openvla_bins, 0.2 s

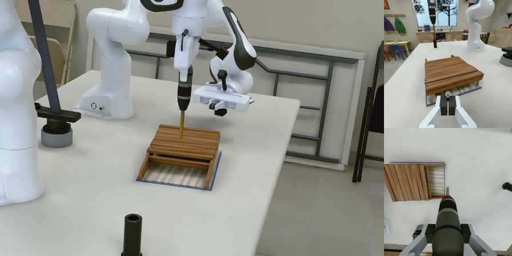R -17 -143 1609, -8 94 34, -14 33 -94, 37. L 73 -73 2057, -45 37 -81, -89 -20 40, 2. Camera 751, 8 -94 -34

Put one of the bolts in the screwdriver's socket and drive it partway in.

137 116 163 128 128 128 4 127 129 123 124 125 134 0
